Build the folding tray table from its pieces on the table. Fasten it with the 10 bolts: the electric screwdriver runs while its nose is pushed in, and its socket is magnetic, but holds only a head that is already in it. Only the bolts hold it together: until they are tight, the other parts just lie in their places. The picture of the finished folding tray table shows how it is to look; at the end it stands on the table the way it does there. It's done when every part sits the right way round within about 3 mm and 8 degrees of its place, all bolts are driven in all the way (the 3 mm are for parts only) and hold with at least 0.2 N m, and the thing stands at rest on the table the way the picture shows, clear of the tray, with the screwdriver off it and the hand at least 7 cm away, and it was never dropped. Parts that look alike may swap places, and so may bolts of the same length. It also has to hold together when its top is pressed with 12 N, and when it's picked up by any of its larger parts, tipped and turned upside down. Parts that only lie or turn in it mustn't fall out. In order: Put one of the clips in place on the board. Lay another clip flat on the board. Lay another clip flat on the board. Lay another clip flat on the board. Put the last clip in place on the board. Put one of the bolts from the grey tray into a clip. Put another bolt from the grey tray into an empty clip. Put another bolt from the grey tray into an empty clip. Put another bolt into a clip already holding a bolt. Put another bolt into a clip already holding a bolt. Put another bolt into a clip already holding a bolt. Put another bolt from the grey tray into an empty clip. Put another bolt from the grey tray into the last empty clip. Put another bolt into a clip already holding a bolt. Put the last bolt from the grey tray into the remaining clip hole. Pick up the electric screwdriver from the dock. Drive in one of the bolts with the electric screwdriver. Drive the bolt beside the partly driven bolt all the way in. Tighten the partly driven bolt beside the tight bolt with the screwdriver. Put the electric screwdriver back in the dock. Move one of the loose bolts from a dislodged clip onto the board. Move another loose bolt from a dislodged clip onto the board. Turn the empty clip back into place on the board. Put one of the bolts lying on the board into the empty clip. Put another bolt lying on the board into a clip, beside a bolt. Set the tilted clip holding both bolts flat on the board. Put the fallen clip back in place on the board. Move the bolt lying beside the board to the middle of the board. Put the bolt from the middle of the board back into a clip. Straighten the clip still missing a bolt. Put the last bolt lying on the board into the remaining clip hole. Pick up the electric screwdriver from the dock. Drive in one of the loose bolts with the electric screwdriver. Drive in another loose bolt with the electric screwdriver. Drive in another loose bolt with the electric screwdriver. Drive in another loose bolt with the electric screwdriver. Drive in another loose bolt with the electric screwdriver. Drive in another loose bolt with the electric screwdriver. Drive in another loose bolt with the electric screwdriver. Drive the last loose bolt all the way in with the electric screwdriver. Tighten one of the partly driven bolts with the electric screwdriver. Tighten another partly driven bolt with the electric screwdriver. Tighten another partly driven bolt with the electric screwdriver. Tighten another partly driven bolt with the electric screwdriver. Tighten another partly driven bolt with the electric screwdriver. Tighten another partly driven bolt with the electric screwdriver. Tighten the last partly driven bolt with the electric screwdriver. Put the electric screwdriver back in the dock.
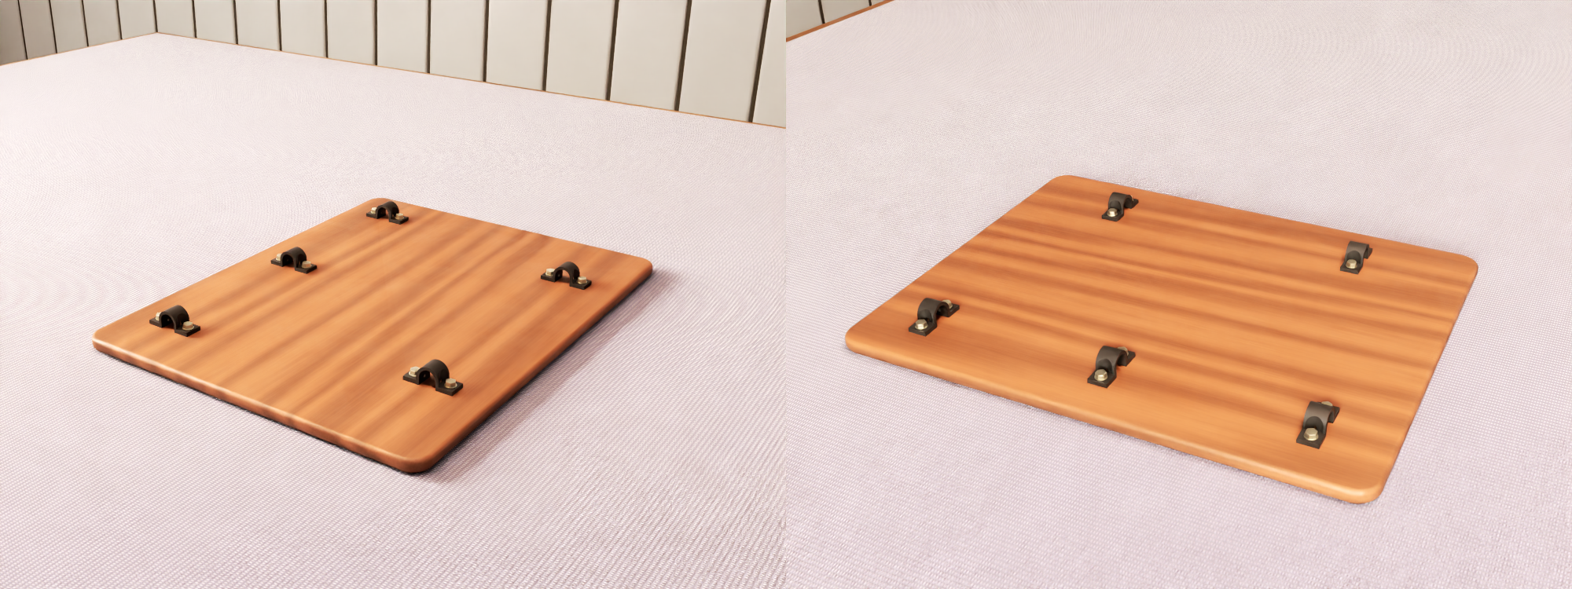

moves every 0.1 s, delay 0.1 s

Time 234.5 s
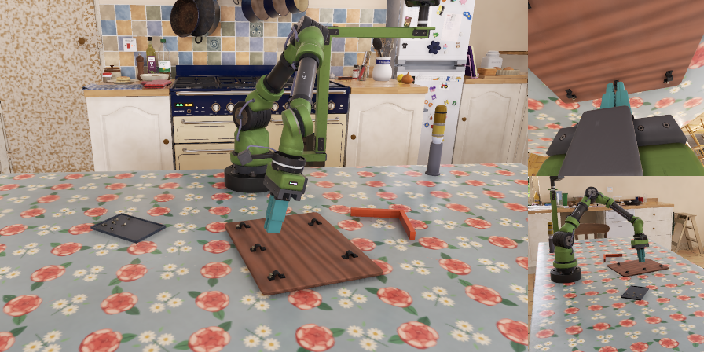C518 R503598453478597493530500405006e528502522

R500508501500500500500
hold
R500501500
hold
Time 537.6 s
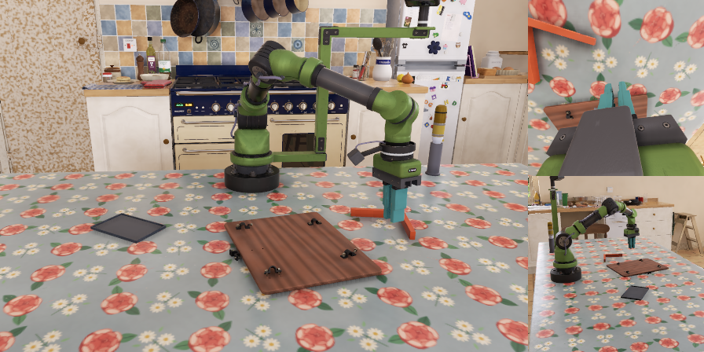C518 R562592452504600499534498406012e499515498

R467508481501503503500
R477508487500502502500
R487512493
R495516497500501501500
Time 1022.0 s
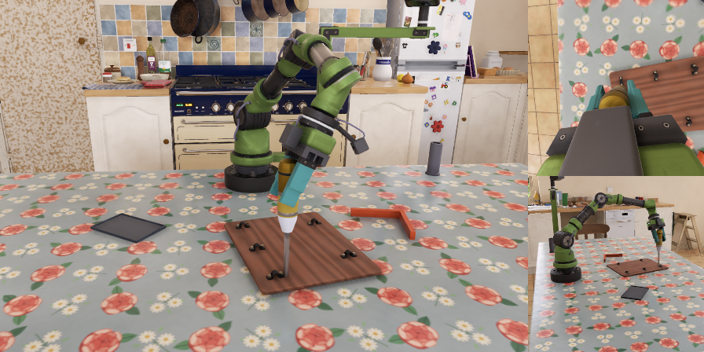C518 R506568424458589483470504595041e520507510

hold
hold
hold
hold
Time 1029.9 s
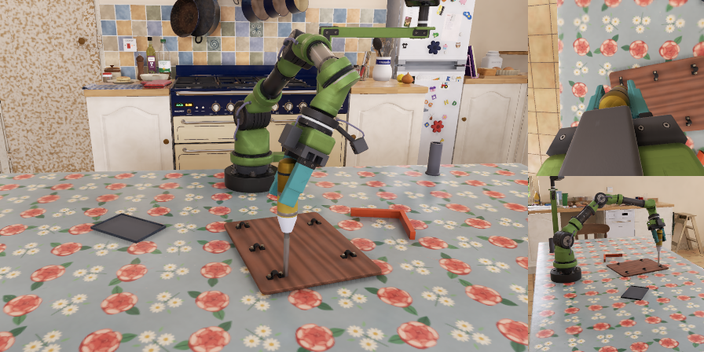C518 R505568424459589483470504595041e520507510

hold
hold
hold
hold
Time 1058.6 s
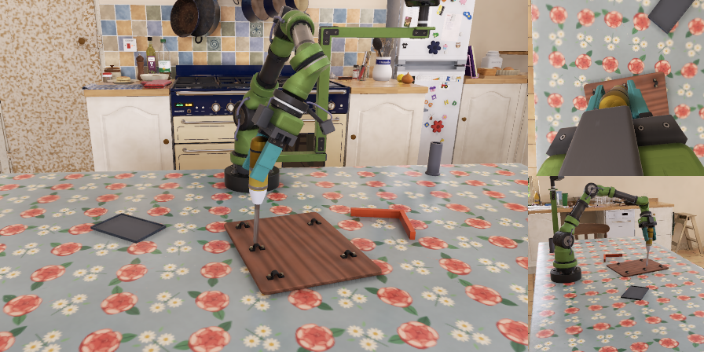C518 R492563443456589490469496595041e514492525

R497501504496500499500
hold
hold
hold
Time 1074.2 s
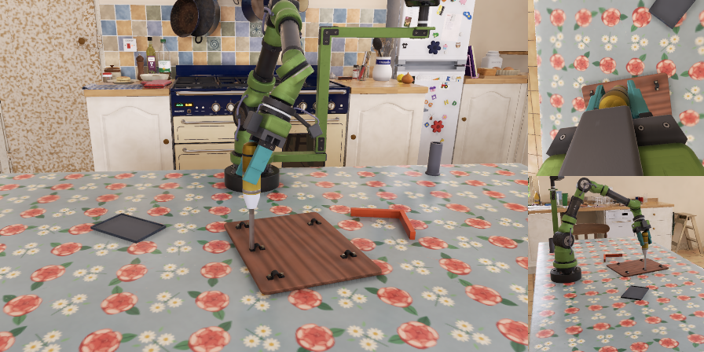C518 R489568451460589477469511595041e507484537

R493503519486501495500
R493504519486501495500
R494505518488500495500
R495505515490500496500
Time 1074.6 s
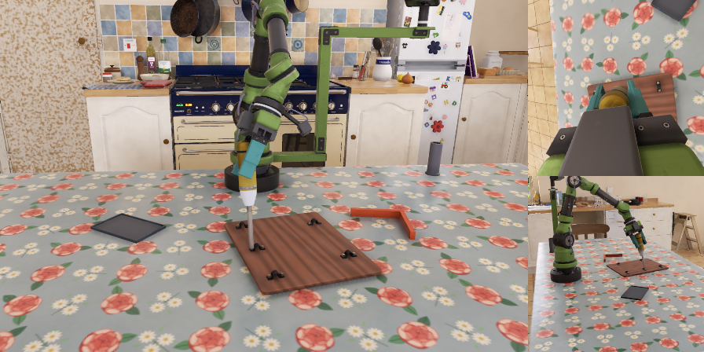C518 R486569459465584458471533590041e499479550

R496504512493500496500
R497504509495500497500
R498502507496500498500
R500498503
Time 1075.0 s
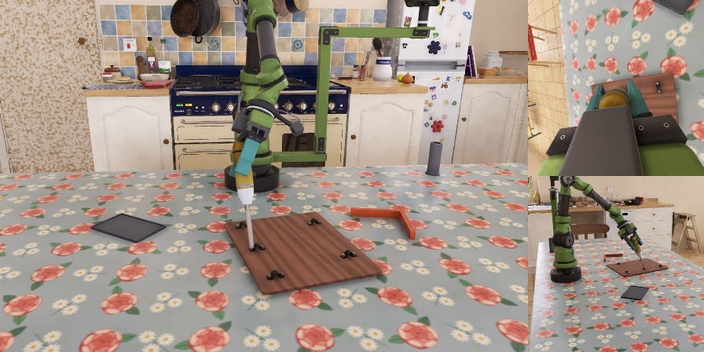C518 R485570464469580449472544585041e493478555

R501493500501500500500
R502486496505500501500
R502481496509500503500
R501482504513500504500
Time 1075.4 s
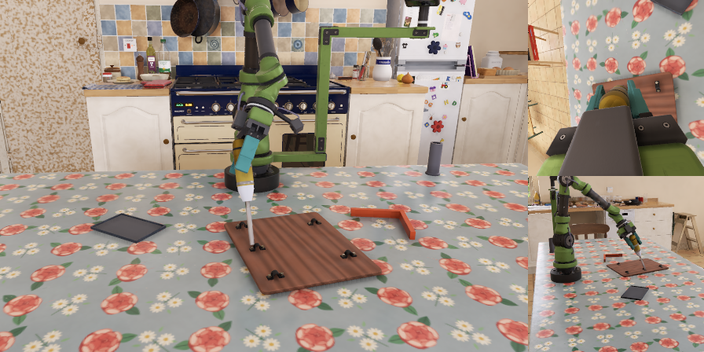C518 R485567463468582452472540587041e493478555

R499487515516500505500
R498494522518500506500
R497499522517500506500
R498502517514500505500
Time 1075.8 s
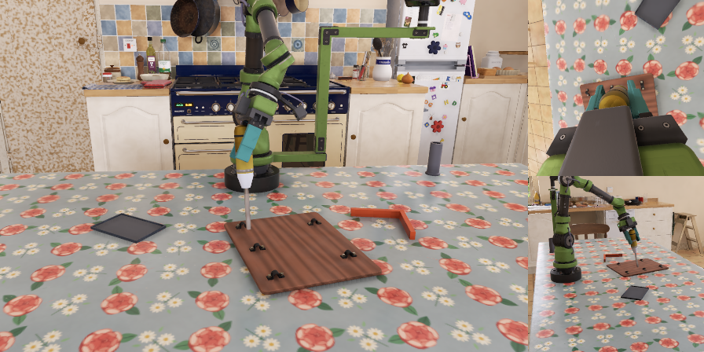C518 R485562470462589473470516594041e495478554

R499503510509500504500
R499502504505500502500
hold
R500499500
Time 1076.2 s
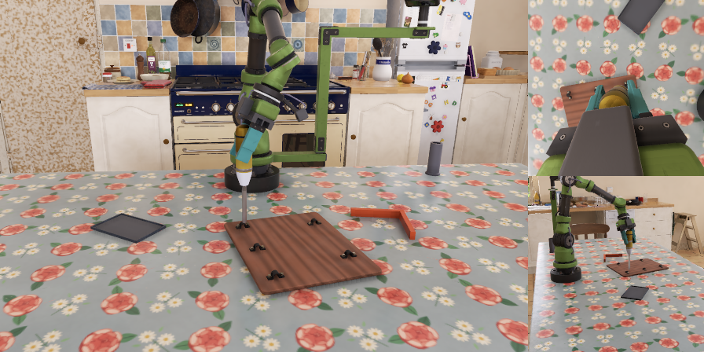C518 R484564474459589483469503595041e497478552

hold
Re494500500
hold
hold
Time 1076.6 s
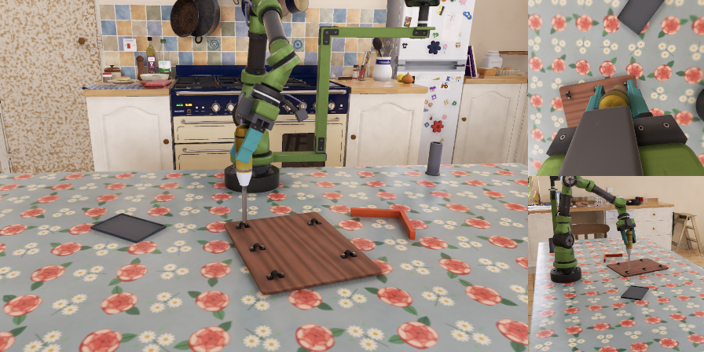C518 R485564474459590484469503595041e496478552

hold
hold
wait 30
R499500499501500501500
R497501498503500502500
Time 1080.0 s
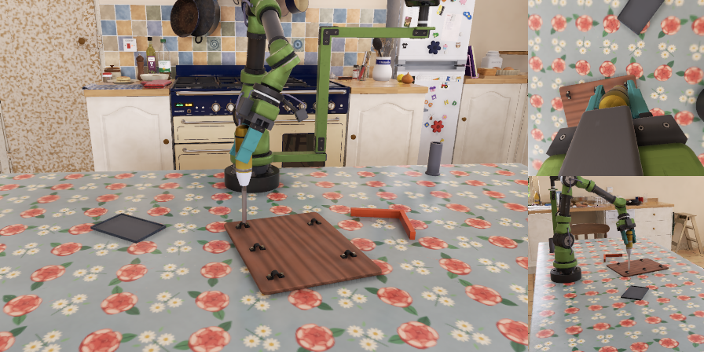C518 R484564474459590484470503595041e496478551

R496502497505500503500
R496503497505500503500
R497502498504500502500
R499501499
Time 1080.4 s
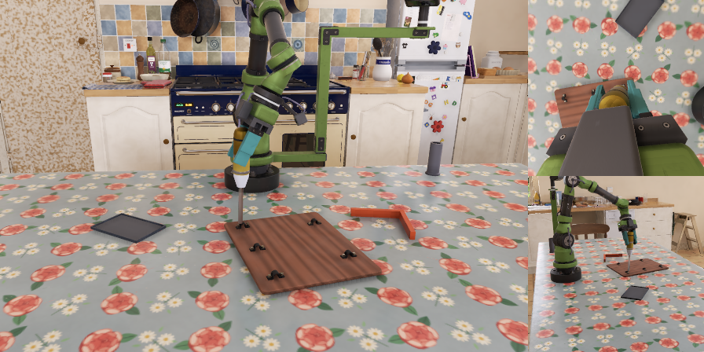C518 R483565472455589490470496595041e499480547

R500501500501500501500
R500502500
R500502500
R500502500
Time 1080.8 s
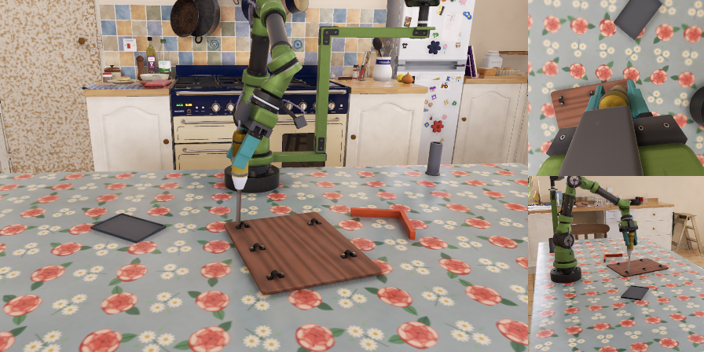C518 R482566472454588491470494595041e500480546

R500502501
hold
R499501502498500499500
R498501504497500498500
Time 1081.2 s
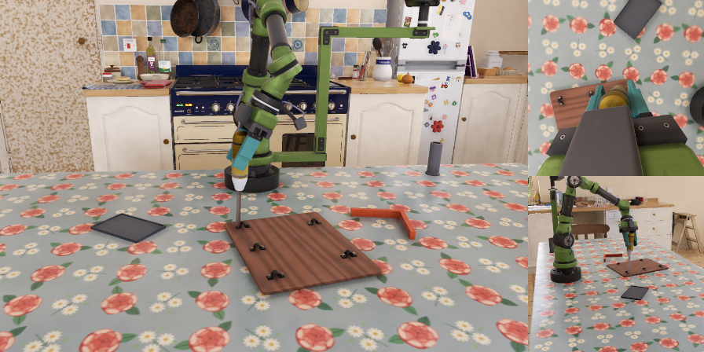C518 R482566472454588491470494595041e500480546

R497501505496500498500
R496501506496500497500
R495501507495500497500
R496501507495500497500
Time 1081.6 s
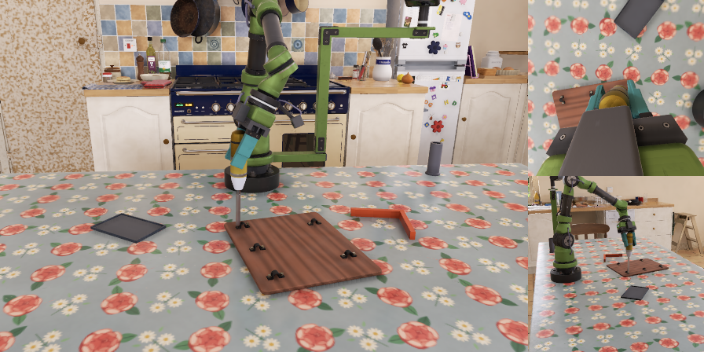C518 R481566475457589486469501595041e495478552

hold
hold
R500501499501500500500
hold
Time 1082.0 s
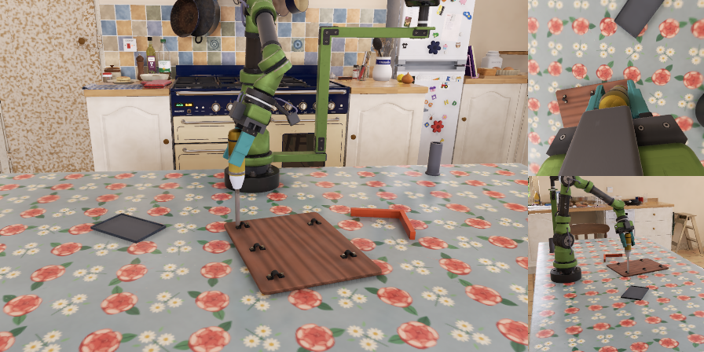C518 R480566476459589483469504595041e494478554

hold
hold
hold
hold
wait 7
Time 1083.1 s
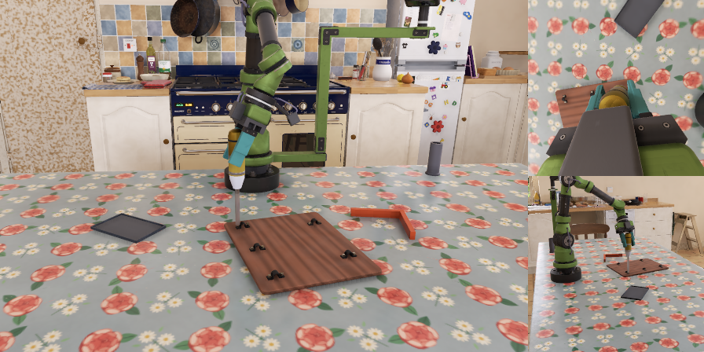C518 R480566476459590483469504595041e494478553

hold
hold
hold
hold
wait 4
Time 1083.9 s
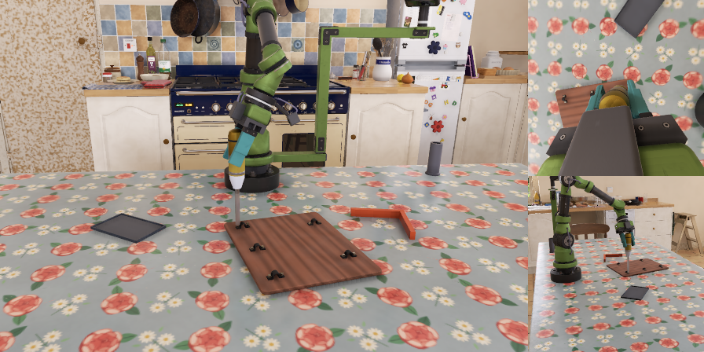C518 R480566476459590483469504595041e494478553

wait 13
R500500501
hold
R500501501
hold
hold
hold
hold
hold
hold
hold
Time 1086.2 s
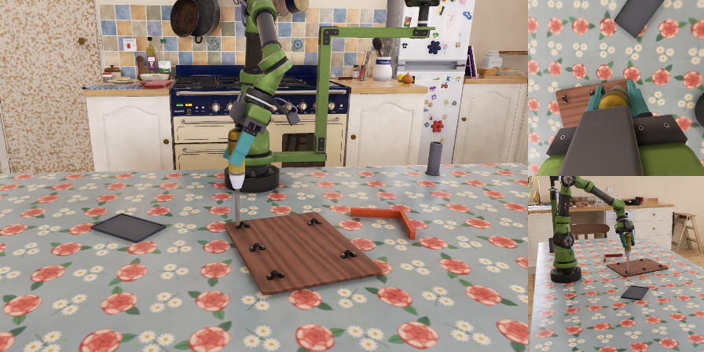C518 R480566476459589483469504595041e494478554

hold
hold
hold
hold
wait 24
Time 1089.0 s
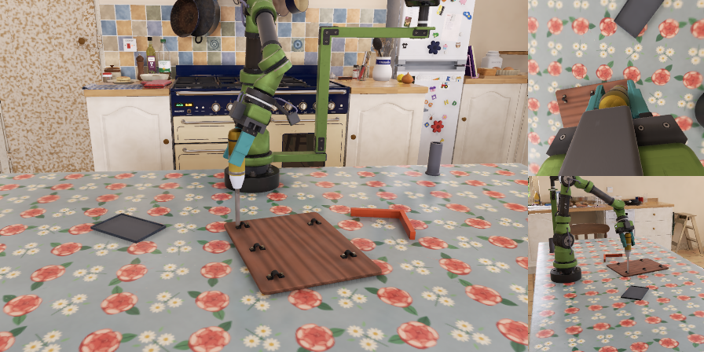C518 R480566476459589483469504595041e494478554

hold
hold
hold
R500499500
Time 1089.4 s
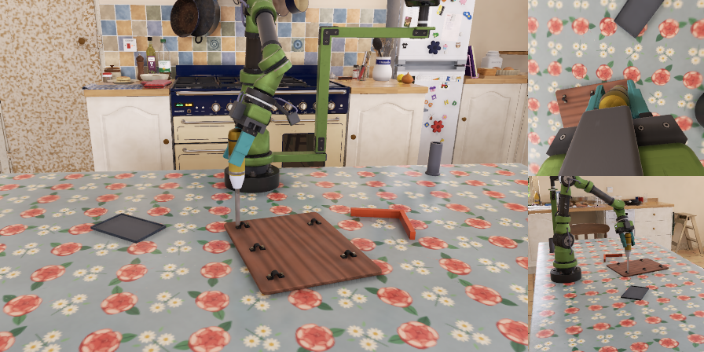C518 R480566476459589483469504595041e494478554

R500498499
R500496499
R500494499
R500493499
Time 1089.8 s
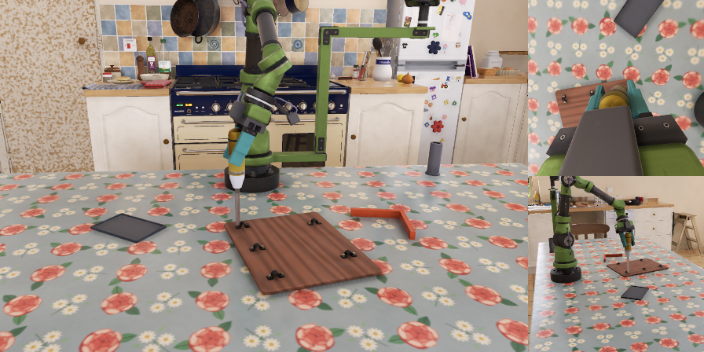C518 R480566476459590483469504595041e493478554

R501494497
R503495494
R503496493
R503498493
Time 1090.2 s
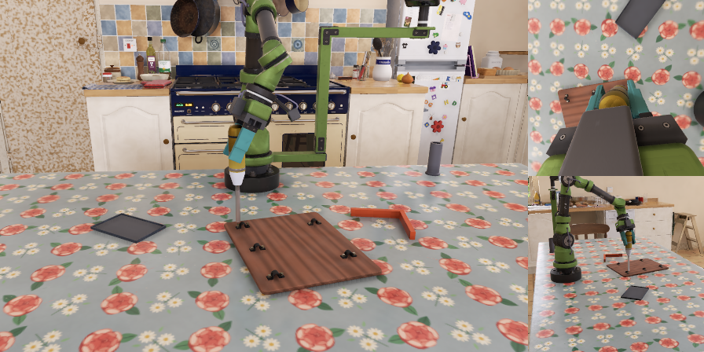C518 R481564474459590483469504595041e494478553

R502500495
R501500498
hold
hold
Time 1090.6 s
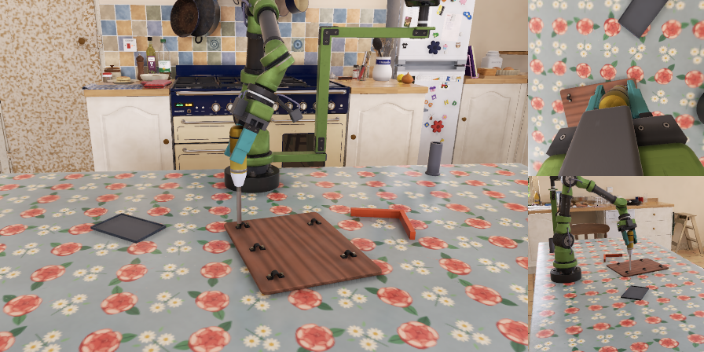C518 R481564473459590483469504595041e495478552

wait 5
R500496500
R501493500
R503492501
R504495502
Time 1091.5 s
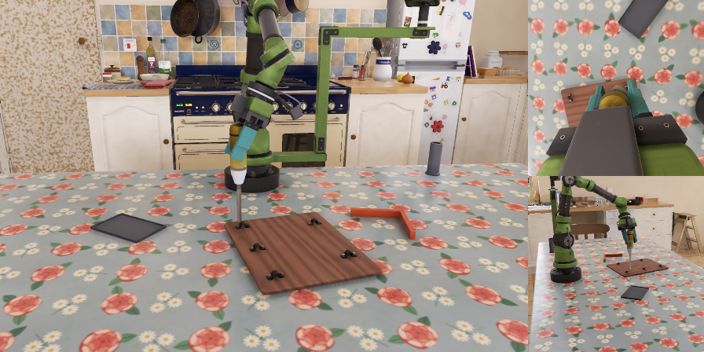C518 R482562473459590483469504595041e494478553

R505499502
R505503502
R504505502
R503505502
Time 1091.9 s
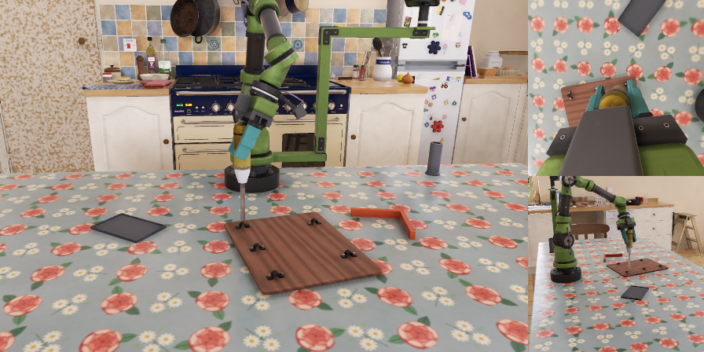C518 R484563474459590483469504595041e495478553

hold
R501500500
hold
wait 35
R498500501
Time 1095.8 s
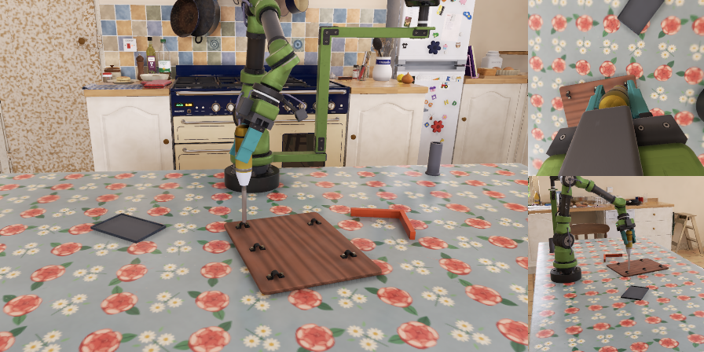C518 R484564474459590483469504595041e495478552

R494501503
R492502505
R492502505
R494502503
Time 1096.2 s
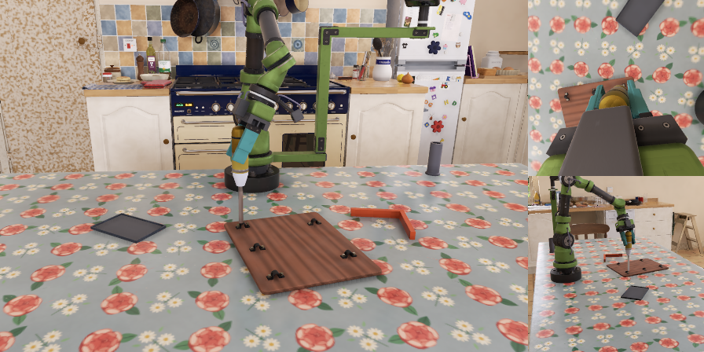C518 R481565476459590483469504595041e494478554

R496502502
R498501501
R500500500
hold
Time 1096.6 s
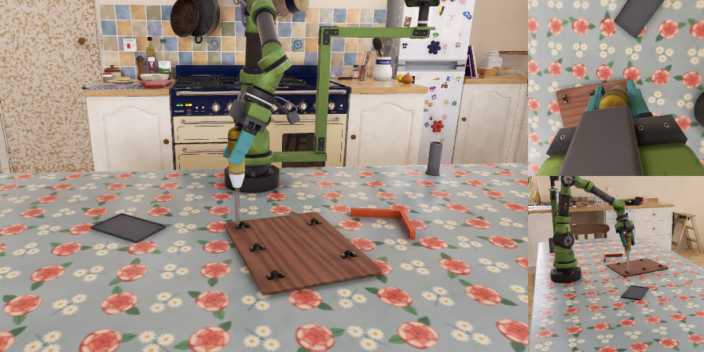C518 R480566476459590483469504595041e494478554

hold
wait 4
R500500500
R500503501
R500505501
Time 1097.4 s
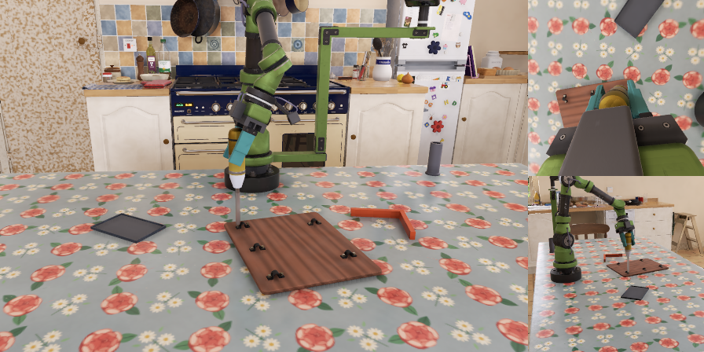C518 R480566476459590483469504595041e494478554

R500504500
R500504500
hold
R500504501
